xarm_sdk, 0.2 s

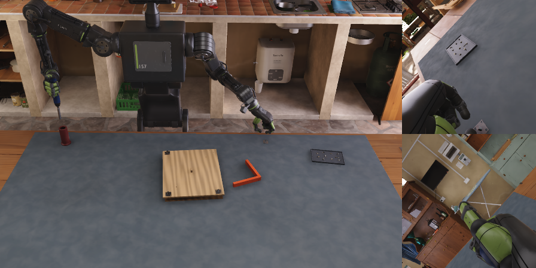R 178 -392 327, 50 86 0, 86 -50 0, 0, tips 66 95 80, 22 48 78, 5 47 78, -12 45 77, -29 47 73. L 136 520 56, 1 3 -100, -29 -96 -3, 6, tips 18 -32 106, 18 -62 108, 6 -44 74, -10 -40 66, -21 -39 60. Base. Camera 1790 211 1201, -82 0 -57, 0 100 1
right.set_servo_cartesian([178.2, -391.9, 327.0, 117.3, -89.8, 122.5])
right.set_gripper_position(0)
right.move_thumb(66.0, 94.8, 79.7)
right.move_index(21.8, 48.4, 77.8)
right.move_middle(4.6, 46.9, 77.9)
right.move_ring(-11.8, 44.9, 76.9)
right.move_little(-29.0, 46.6, 73.3)
left.set_servo_cartesian([135.9, 519.7, 55.9, -178.0, -0.1, -16.9])
left.set_gripper_position(51)
left.move_thumb(17.6, -32.3, 106.1)
left.move_index(18.1, -62.4, 108.0)
left.move_middle(6.5, -43.6, 74.1)
left.move_ring(-10.2, -40.3, 65.7)
left.move_little(-21.3, -38.9, 59.5)
base.move(0.0, 0.0, 0.0)

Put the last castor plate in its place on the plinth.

right.set_servo_cartesian([178.2, -391.8, 327.4, 170.6, -89.5, 69.2])
right.move_thumb(64.4, 95.4, 79.3)
right.move_index(21.9, 48.5, 73.8)
right.move_middle(4.8, 47.7, 73.7)
right.move_ring(-11.8, 44.4, 73.2)
right.move_little(-29.1, 46.8, 72.0)
left.set_servo_cartesian([116.8, 529.7, 36.5, -178.4, 0.0, -7.5])
left.set_gripper_position(48)
left.move_thumb(17.7, -32.1, 106.2)
left.move_index(18.1, -61.9, 107.9)
left.move_middle(6.5, -43.6, 74.3)
left.move_ring(-10.2, -40.3, 65.8)
left.move_little(-21.2, -39.2, 58.7)
base.move(0.0, -0.1, 0.0)
